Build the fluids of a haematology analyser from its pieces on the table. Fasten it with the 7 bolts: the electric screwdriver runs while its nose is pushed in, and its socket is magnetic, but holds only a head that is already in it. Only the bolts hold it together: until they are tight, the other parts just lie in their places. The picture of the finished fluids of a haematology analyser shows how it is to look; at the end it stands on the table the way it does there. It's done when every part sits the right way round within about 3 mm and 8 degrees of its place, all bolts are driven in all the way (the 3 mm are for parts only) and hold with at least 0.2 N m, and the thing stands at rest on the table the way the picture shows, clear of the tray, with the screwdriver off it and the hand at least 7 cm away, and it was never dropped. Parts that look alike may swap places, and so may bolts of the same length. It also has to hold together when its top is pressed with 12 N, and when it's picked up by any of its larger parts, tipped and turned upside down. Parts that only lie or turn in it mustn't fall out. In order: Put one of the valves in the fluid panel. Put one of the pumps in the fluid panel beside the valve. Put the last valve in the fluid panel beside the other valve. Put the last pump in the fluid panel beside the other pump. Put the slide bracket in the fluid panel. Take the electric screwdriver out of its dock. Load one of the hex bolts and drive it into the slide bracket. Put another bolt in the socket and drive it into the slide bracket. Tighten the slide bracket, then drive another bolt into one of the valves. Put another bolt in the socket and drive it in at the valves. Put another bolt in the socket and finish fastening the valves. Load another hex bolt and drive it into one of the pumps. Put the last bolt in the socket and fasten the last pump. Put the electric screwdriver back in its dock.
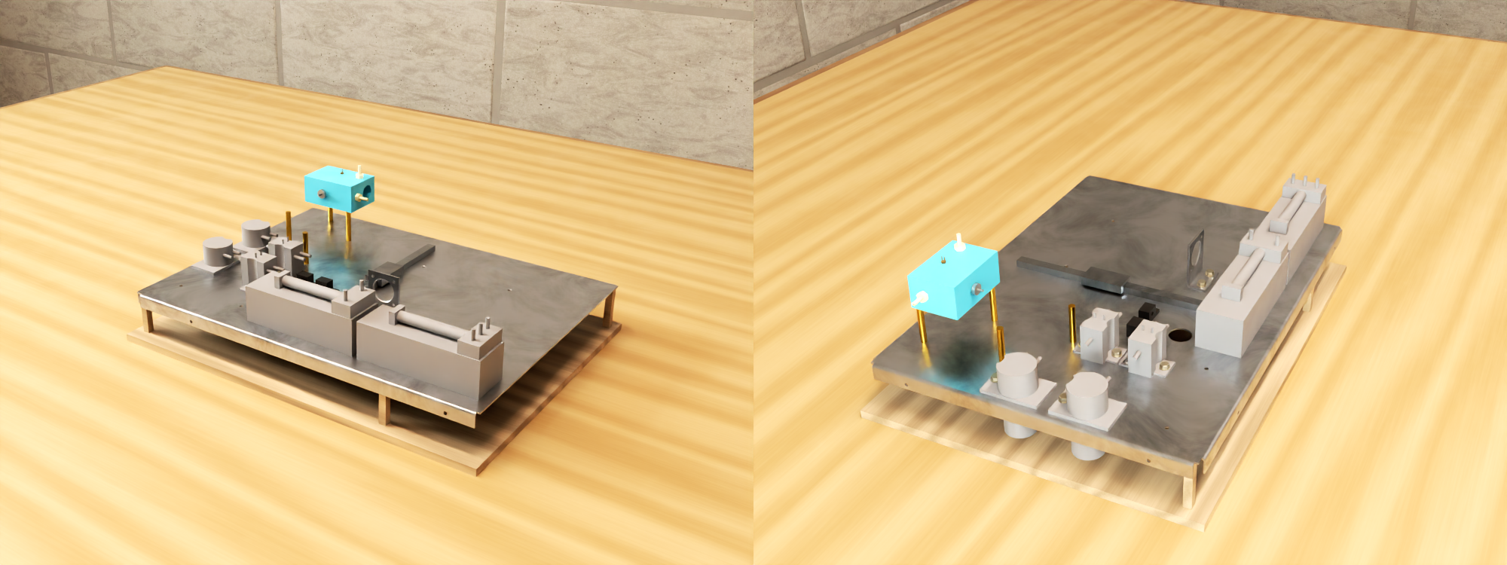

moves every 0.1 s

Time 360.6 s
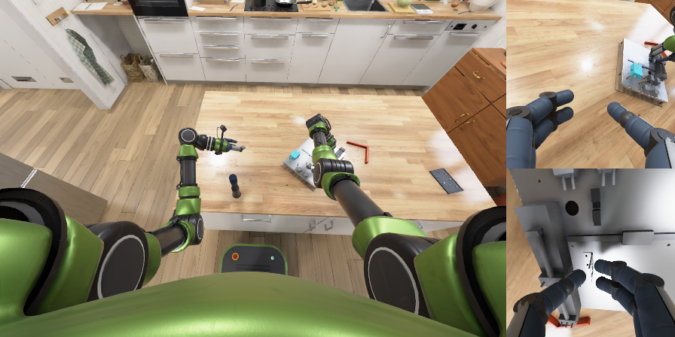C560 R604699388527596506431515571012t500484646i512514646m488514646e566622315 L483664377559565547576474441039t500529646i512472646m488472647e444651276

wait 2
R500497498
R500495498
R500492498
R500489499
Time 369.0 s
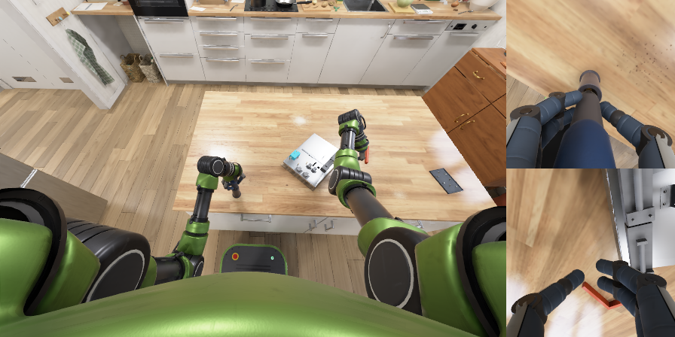C560 R632685375528596500447516583013t500484646i512515647m488515647e579626308 L479686336499600499588501547019t500517645i512482646m488480647e446656248

L499486499i500522491
hold
hold
hold
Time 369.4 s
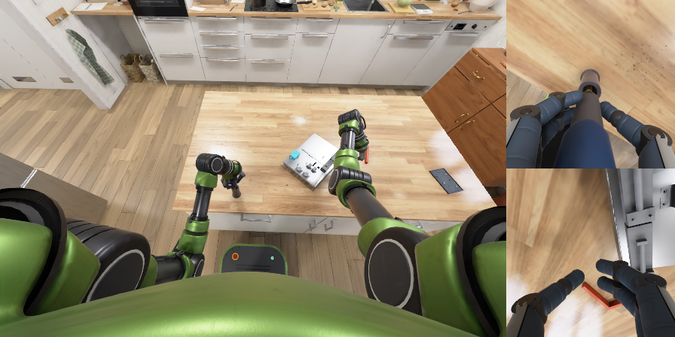C560 R632685375528596500447516583013t500484646i512515647m488515647e579626308 L478682336499600499588501547019t500517645i512482646m488480647e446656248

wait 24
Lt500472486
L500498499
L500490500
L500477500
L500466500t500473486
L499459500
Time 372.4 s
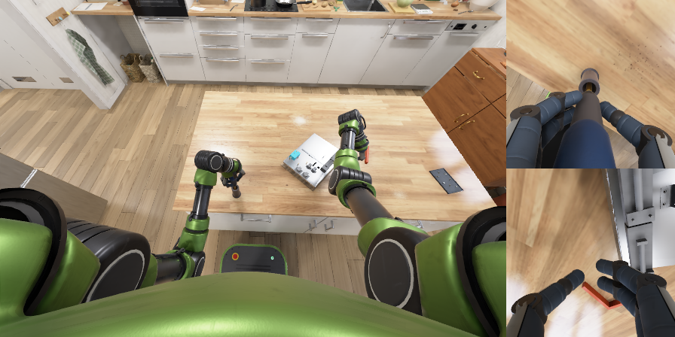C560 R632685375528596500447516583013t500484646i512515647m488515647e579626308 L479677337499600500588501547019t500517645i512482646m488480647e447656251

L499460499
L499464499
L499468499
L499471499
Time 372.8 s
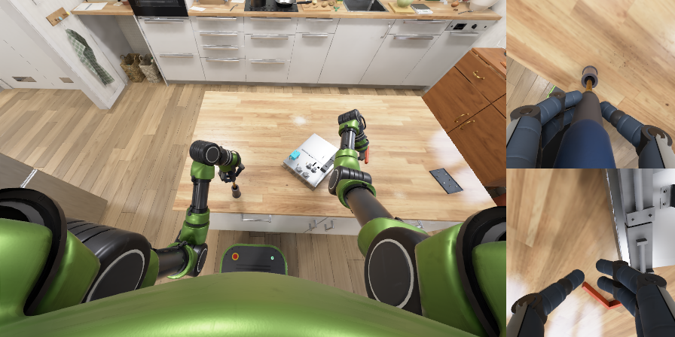C560 R632685375528596500447516583013t500484646i512515647m488515647e579626308 L479664337500600500588501547019t500517645i512482646m488480647e448655257

L499479499
hold
L500495499
hold
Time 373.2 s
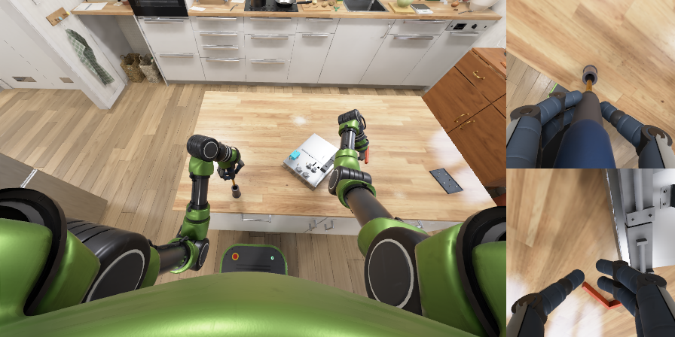C560 R632685375528596500447516583013t500484646i512515647m488515647e579626308 L478659337499600500588501547019t500517645i512482646m488480647e449655261

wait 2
Li500522490
hold
B500499500
Lm500525489 B500496500
